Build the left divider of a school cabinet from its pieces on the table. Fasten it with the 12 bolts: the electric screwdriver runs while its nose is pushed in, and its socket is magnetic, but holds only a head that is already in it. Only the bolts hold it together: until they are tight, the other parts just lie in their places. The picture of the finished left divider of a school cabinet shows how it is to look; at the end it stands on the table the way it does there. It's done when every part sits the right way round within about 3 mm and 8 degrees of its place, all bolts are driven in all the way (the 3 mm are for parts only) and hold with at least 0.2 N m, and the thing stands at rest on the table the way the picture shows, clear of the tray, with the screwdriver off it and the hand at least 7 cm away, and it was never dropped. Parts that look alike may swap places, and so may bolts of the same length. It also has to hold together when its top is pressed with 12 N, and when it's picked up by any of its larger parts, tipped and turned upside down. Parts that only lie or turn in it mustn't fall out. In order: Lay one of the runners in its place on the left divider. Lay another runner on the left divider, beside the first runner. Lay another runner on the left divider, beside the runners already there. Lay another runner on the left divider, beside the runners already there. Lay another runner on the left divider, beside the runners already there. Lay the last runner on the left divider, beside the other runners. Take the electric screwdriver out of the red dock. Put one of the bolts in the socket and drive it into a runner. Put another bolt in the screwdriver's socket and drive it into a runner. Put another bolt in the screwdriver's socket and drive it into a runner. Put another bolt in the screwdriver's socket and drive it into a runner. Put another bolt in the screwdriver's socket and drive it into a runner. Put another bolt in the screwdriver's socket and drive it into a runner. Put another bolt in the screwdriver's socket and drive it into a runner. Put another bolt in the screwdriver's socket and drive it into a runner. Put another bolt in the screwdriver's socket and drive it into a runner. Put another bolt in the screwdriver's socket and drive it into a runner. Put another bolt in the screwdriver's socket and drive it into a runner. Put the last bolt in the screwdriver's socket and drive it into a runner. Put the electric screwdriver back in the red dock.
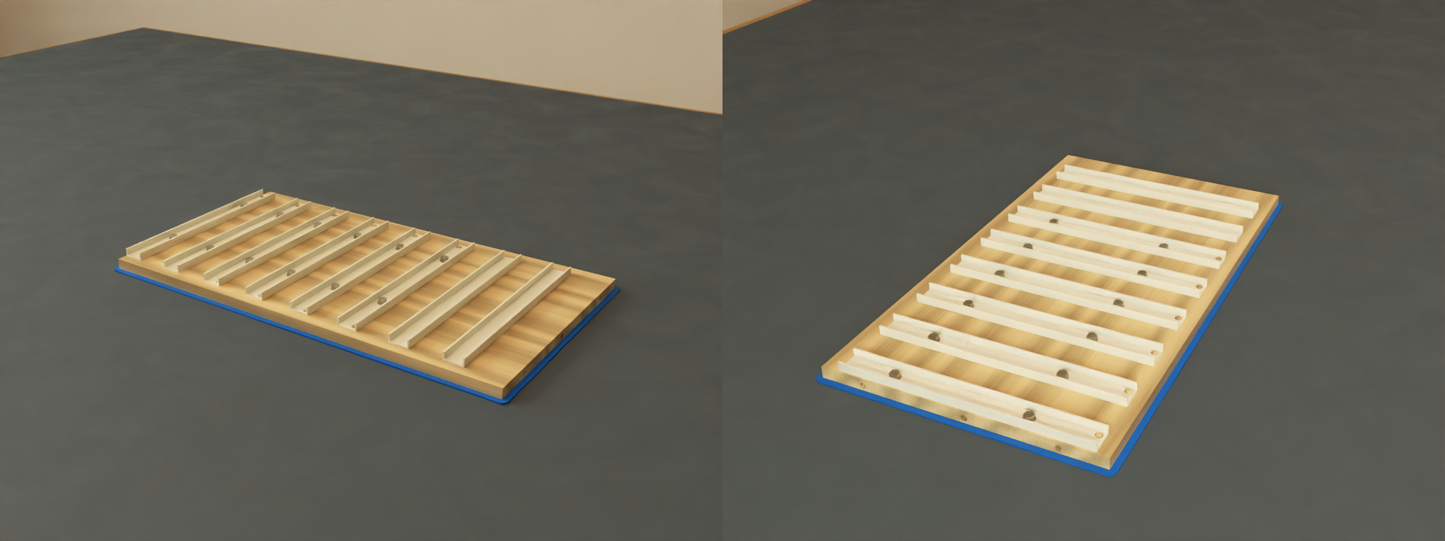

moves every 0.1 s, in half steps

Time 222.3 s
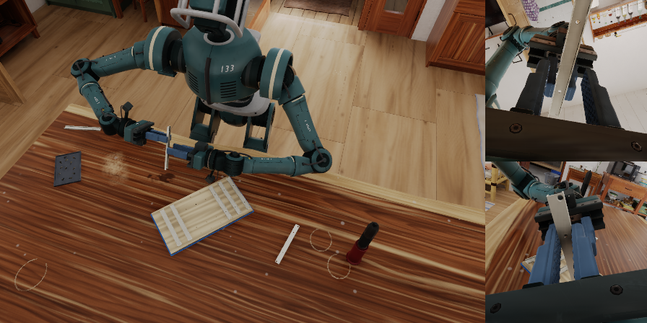C553 R437714436595500468473450418013e348711518 L437721431405499531474450417034e561739431

L480498506
L490500503
hold
L500500500
L500500500500500500473
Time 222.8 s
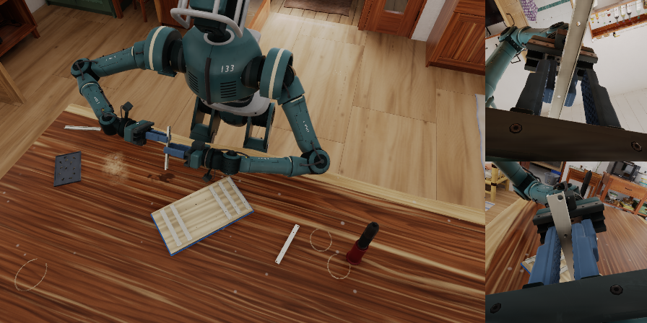C553 R437714436595500468473450418013e348711518 L436721432405499530474450417034e559739430

hold
hold
hold
hold
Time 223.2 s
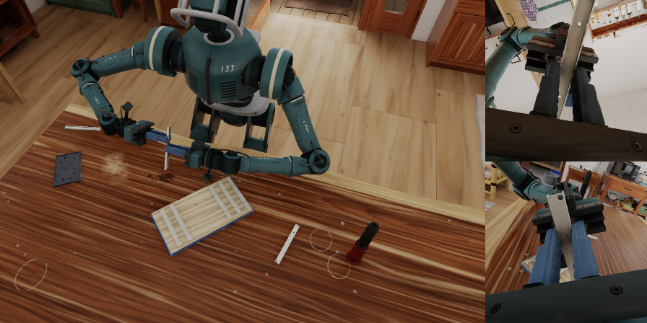C553 R437714436595500468473450418013e348711518 L436721432405499530474450417014e559739430

hold
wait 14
R500500500500500500516
hold
hold
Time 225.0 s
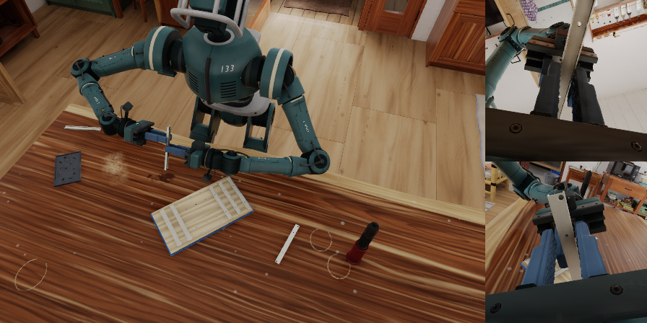C553 R437714436595500468473450418022e348711518 L436721432405499530474450417013e559738430

hold
hold
hold
R493500504 L506500499
R478500509 L519500493
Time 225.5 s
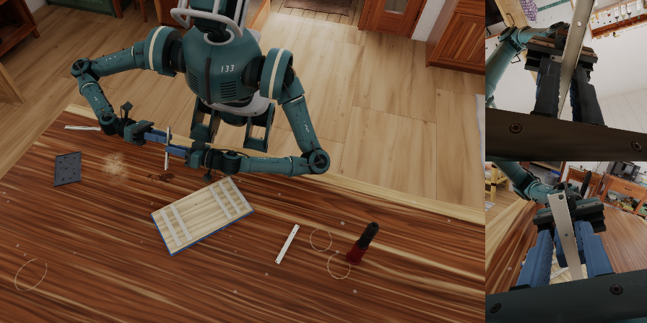C553 R437714436595500468473450418029e348711518 L436721432405499530474450417013e560738430

R463504516502500504500 L533508485498500496500
R449510524505500513500 L542522476495500491500
R443518529511500530500 L542534467489500479500
R442528532518498553500 L539550462482502460500
